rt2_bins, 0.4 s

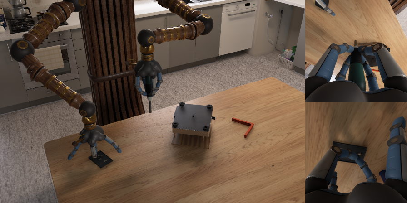R 605 -376 788, 1 0 -100, -96 29 -1, 0, tips 0 -7 163, 131 0 170, 0 9 163, -126 0 171. L 625 -58 1087, 0 0 -100, -100 2 0, 26, tips 0 22 178, 23 0 178, 0 -23 179, -23 -1 178. Base. Camera 1850 -609 1832, -78 36 -51, 44 90 -4

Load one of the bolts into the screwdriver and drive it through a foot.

0 130 130 136 136 130 114 255 128 138 119 127 128 128 127 112 113 131 128 130 130 106 131 128 122 119 241 128 122 124 121 127 122 128 136 121 135 129 122 128 128 128
